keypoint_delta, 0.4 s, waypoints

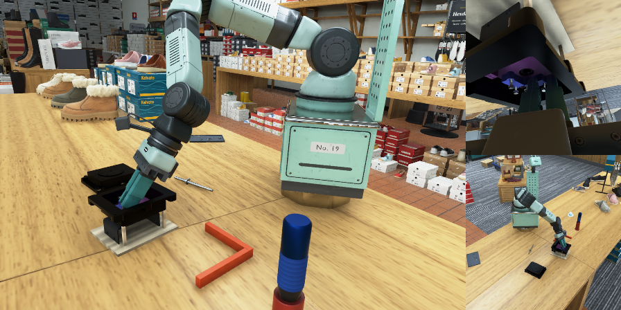R -197 304 588, -49 84 -26, 46 0 -89, 11. Camera 389, 1 32 95, 100 -4 0

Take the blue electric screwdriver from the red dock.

R501495501500501500500501500
